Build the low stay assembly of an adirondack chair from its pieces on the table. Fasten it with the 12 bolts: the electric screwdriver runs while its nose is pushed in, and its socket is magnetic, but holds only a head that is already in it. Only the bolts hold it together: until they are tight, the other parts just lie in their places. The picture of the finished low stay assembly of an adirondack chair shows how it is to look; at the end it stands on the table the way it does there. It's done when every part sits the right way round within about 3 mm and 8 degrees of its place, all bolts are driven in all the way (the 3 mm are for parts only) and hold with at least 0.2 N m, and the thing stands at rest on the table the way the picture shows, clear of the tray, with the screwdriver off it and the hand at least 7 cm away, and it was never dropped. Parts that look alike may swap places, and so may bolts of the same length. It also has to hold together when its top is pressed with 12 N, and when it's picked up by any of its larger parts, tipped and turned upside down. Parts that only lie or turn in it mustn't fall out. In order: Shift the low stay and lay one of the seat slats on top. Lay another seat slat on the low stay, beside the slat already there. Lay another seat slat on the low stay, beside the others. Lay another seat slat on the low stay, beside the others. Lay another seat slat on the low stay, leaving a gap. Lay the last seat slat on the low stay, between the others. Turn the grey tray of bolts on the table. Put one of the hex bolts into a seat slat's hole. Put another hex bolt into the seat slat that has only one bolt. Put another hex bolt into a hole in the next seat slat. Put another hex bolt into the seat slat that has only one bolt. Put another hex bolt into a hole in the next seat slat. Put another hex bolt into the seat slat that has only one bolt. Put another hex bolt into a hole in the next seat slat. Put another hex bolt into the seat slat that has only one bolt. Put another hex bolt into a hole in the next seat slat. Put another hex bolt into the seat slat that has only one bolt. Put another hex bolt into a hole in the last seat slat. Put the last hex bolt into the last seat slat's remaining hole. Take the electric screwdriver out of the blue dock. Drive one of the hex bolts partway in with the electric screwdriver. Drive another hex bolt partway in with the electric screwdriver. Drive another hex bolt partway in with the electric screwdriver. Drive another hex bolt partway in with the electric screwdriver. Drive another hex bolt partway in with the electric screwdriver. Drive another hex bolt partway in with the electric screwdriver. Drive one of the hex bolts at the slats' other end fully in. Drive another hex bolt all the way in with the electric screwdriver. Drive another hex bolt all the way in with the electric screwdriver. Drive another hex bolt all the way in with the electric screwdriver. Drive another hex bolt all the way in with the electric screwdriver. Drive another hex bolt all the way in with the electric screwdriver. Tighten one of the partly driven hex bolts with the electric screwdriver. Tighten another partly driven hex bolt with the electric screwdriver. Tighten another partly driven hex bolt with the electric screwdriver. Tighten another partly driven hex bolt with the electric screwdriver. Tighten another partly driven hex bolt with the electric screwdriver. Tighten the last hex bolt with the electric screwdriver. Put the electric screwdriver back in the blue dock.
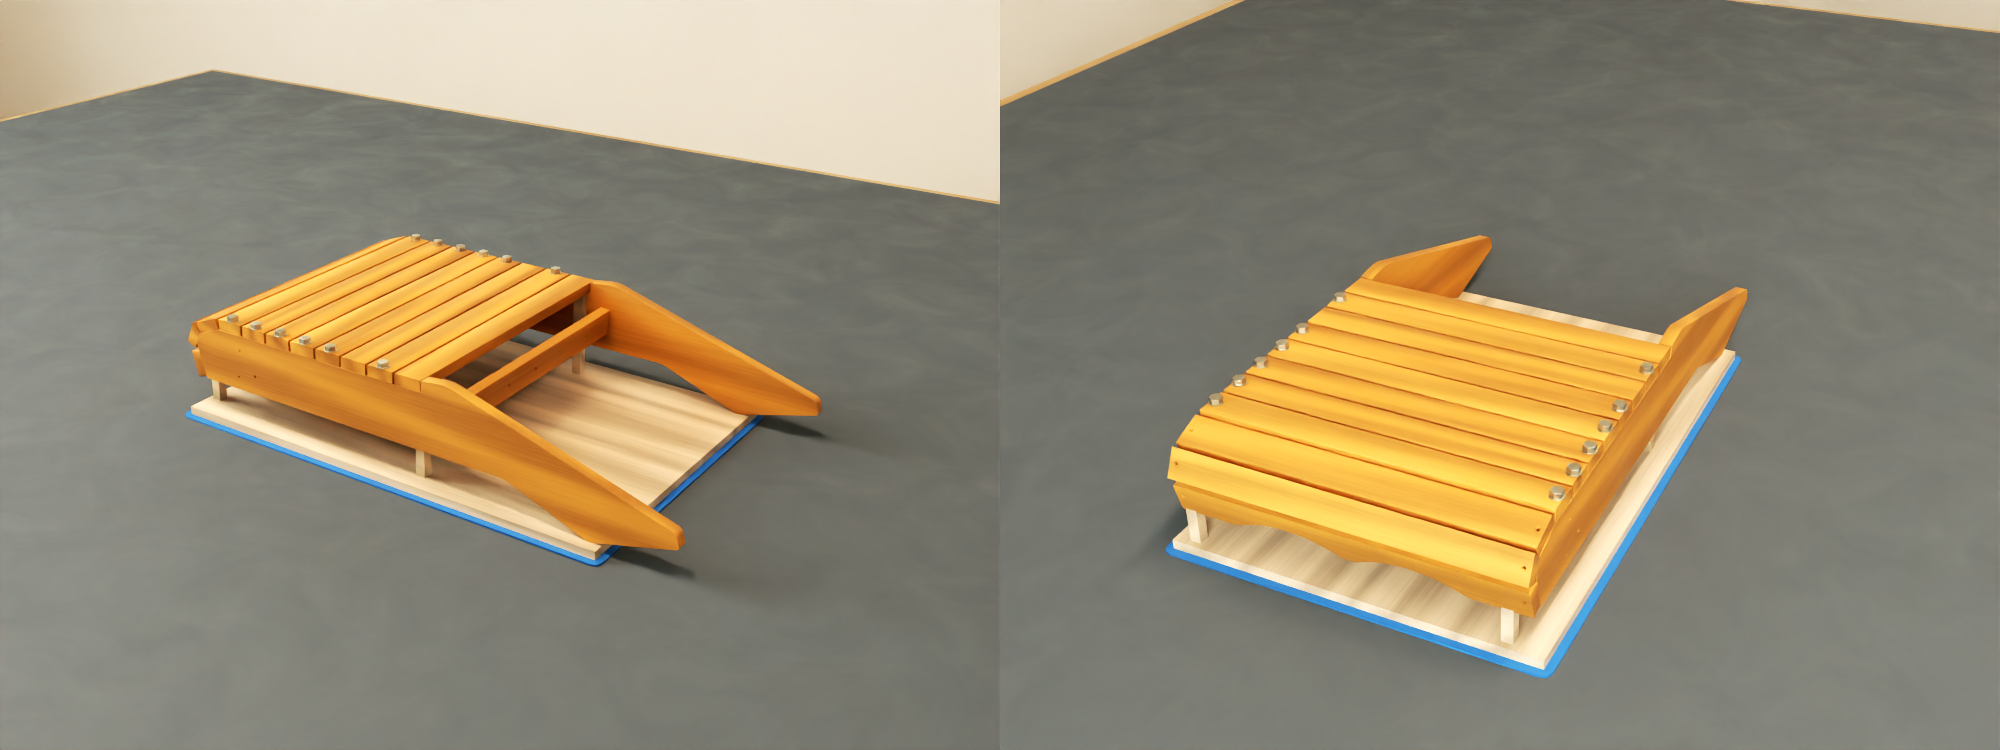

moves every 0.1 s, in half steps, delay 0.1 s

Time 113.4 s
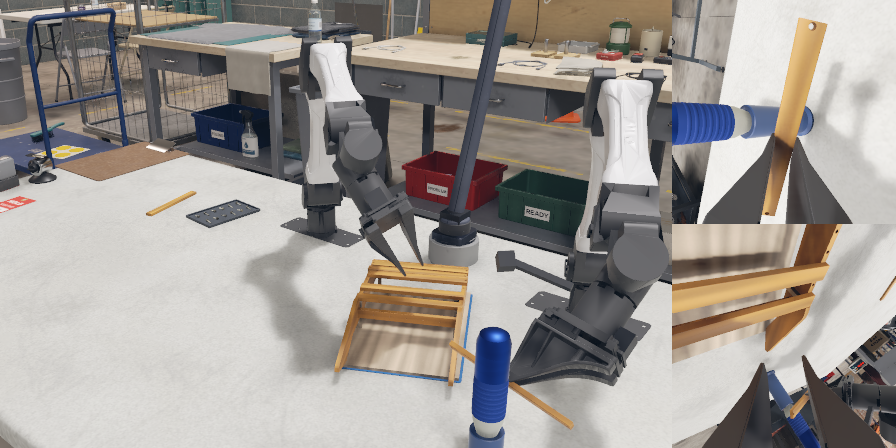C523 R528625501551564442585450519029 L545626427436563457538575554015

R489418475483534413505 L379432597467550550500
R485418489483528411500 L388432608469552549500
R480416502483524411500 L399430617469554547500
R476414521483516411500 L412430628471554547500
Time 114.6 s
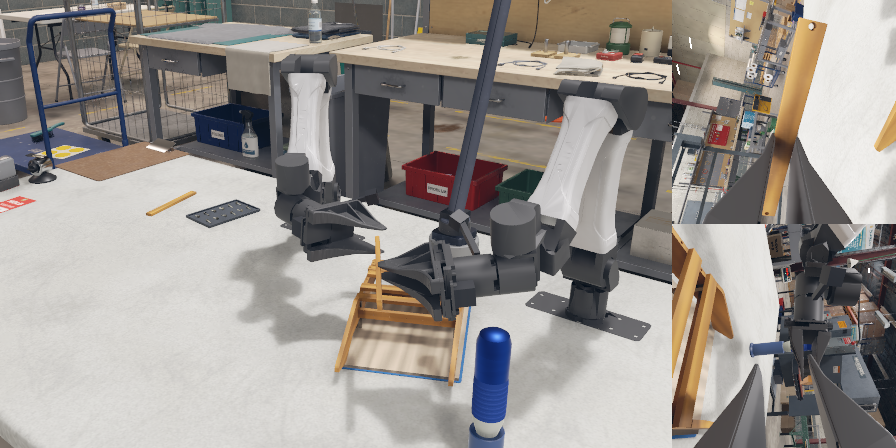C523 R516616512563503422505400500038 L511613478401512508513599510015

R494510517505498491503 L517492629487544527500
L518512597492534519500
R497508508504498496495 L515530565
L510540537500514504500
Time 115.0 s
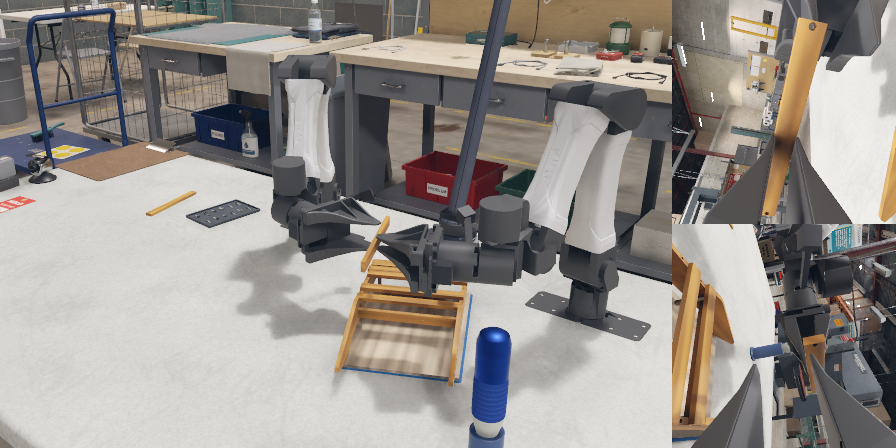C523 R515616515564500423499400499038 L512611498405500530501600502015

L508540519506508497500
R497510506 L507526513
L507514511504504498500
R496512504504500498500
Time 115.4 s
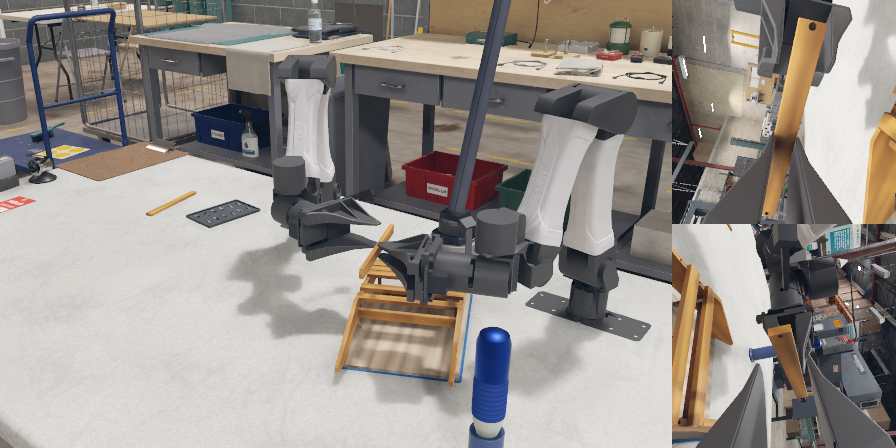C523 R515616516564500423499400499036 L512616500405500532502600503015

hold
L505508510
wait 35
R499508494
R504504476502498500500
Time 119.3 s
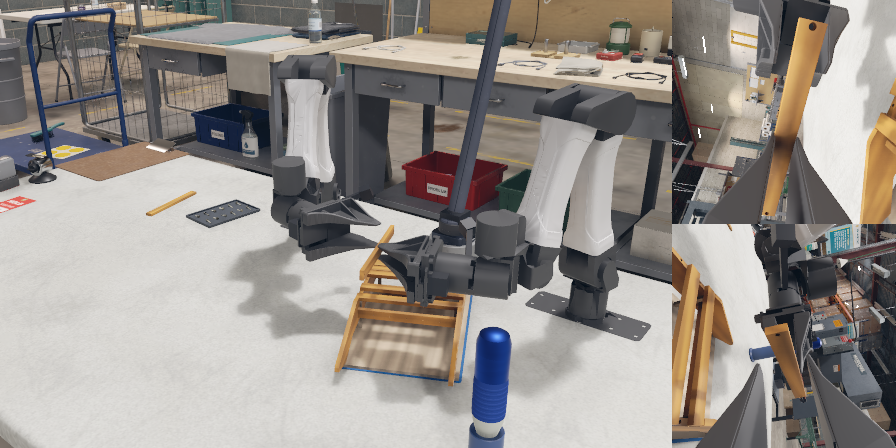C523 R515616516564500423499400499036 L513617500405501532502600503015

R504502463502496500500
R503498455
R503498455
R506502465502496500500
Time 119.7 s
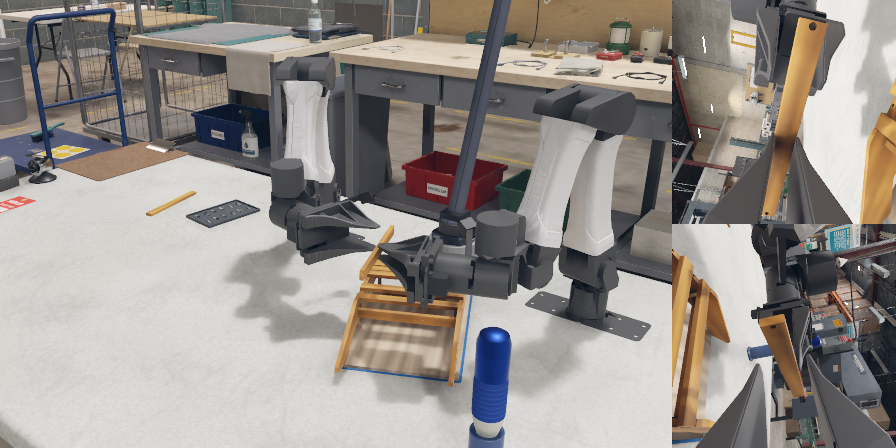C523 R514616512564499423499400500036 L513617500405501532502600503015

R509508473
R510510479
R508508483
hold
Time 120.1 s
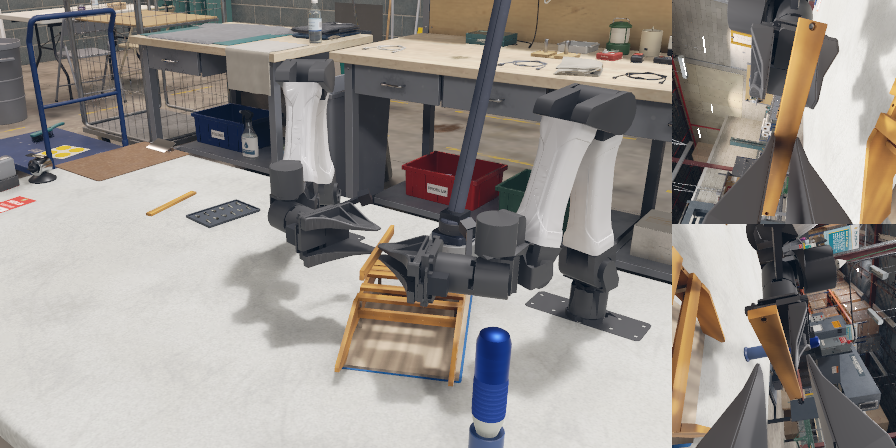C523 R515615509565499424499400500036 L513617500405501532502600503015

hold
hold
R505508491
hold
hold
hold
R505506491502498500500
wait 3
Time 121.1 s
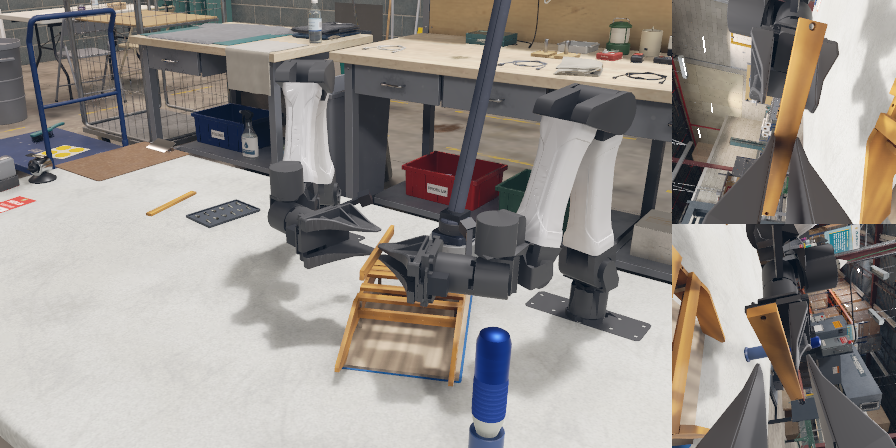C523 R515616508565499424499400500036 L513617500405501532502600503015

hold
R505504493
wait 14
R506500501
R508492521498502498500
R510488535496502496500
R510490541498502496500
R511490529498502496500
R508490495500500496500
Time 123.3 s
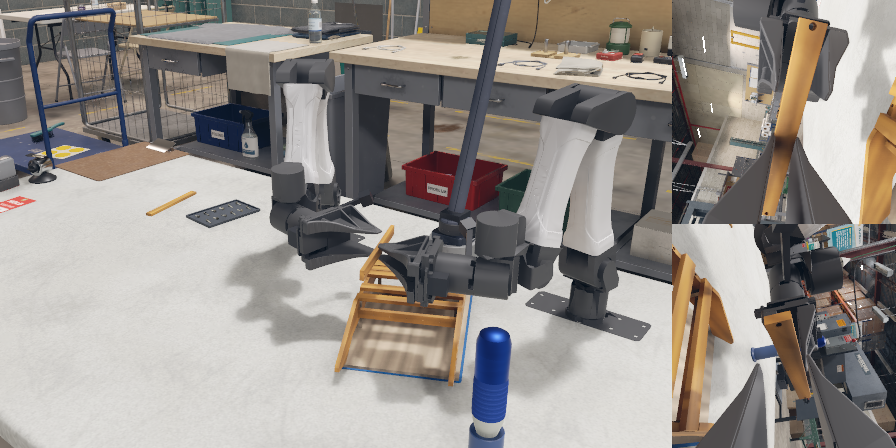C523 R515617512565501424498400497036 L513617500405501532502600503015

R505494473
R503496466502500498500
R502498462
R503500468502500498500
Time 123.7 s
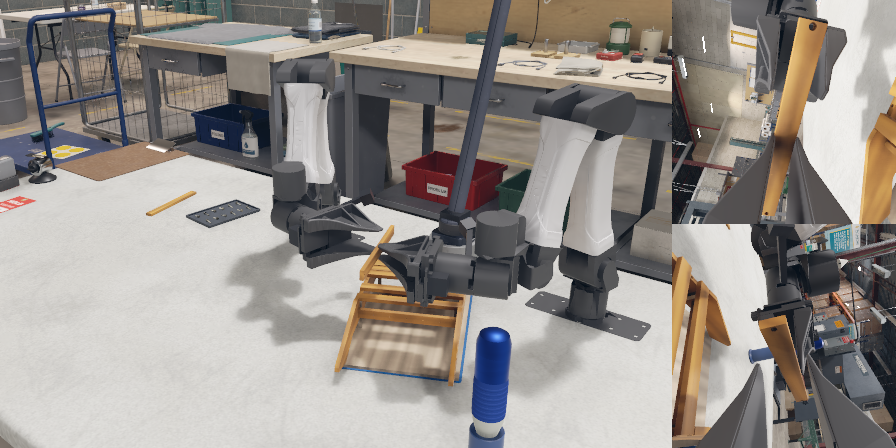C523 R516616510565499424498400499036 L513617500405501532502600504015

R506504477
R506508483
hold
hold
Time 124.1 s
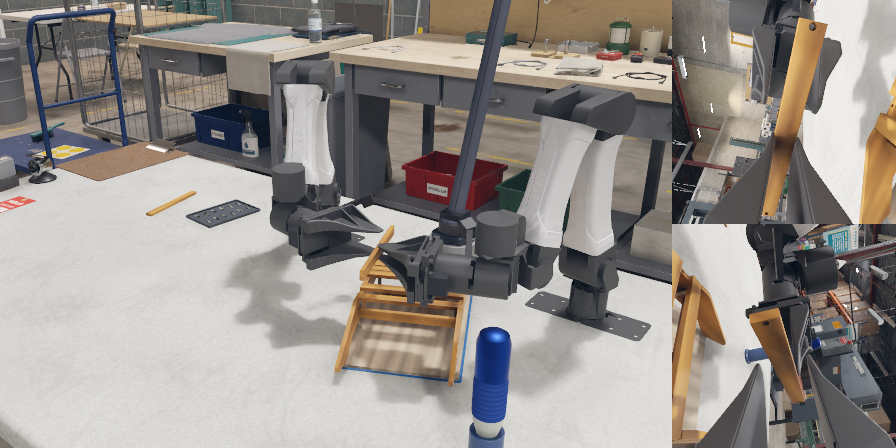C523 R516616508565499424498400500036 L513617500405501532502600504015

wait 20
R503506490506500497474
hold
hold
hold
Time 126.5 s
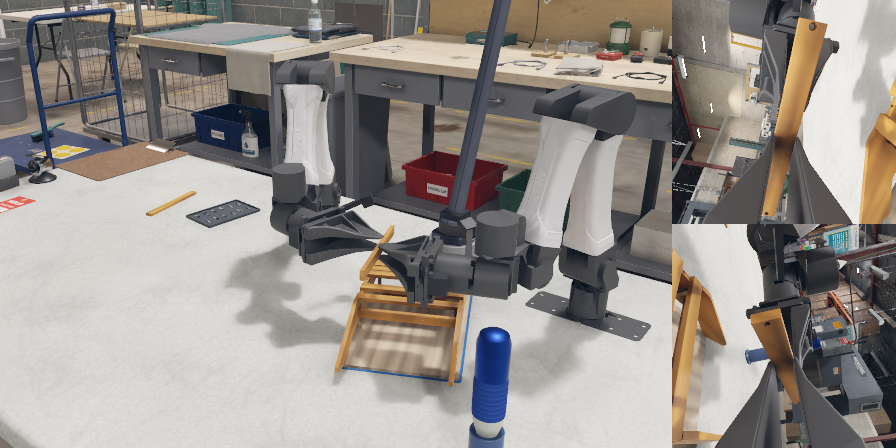C523 R516616508565499424498400500015 L513617500405501532502600504015

hold
R503504488504500498494
R503504488504500498504
hold
hold
hold
hold
hold
hold
hold
hold
hold
hold
hold
hold
hold
hold
hold
hold
hold
hold
hold
hold
hold
hold
R503504490
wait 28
L505504508502504500515
hold
hold
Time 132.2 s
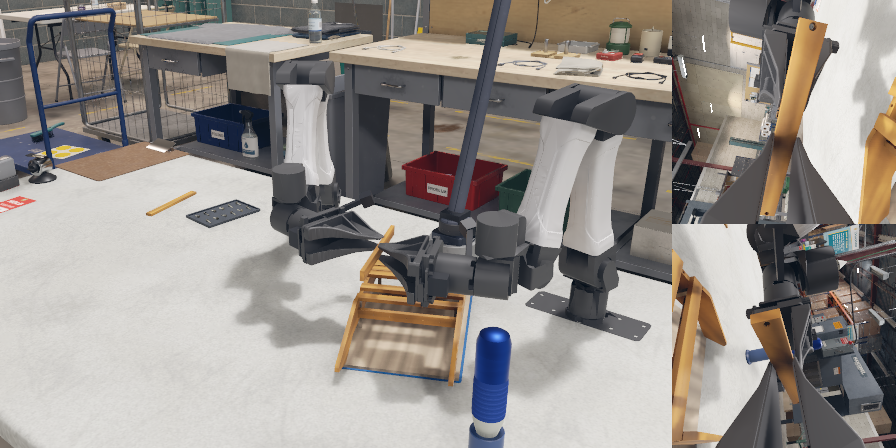C523 R516616508565499424498400499015 L513617500405501532502600504028

hold
L503506508
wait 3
L511504507
L521498504500504500500
L534496499
